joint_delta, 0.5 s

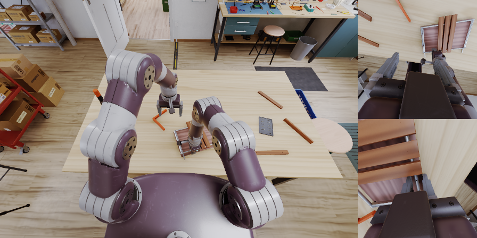R joints -19 68 31 79 -3 3 93, 389 -78 788, -1 0 -100, -95 -32 1, 28. L joints -18 37 10 93 0 39 18, 475 57 1077, -1 1 -100, 0 -100 -1, 94. Torso joints 855. Base. Camera 14 2 1718, 55 1 -83, 2 -100 0

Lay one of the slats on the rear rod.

R500488501511504500496500 B500500500
